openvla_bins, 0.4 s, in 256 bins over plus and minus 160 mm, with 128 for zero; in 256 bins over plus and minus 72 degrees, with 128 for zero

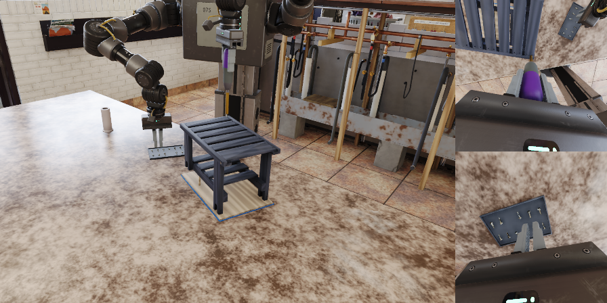R -275 -30 1358, -3 90 44, -97 8 -22, 9. L 2 -281 1133, -4 90 44, -42 -41 81, 33. Base. Camera 624, 3 -90 -44

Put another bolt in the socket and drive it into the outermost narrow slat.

128 128 128 128 128 128 22 128 129 127 128 128 128 0 128 128 128
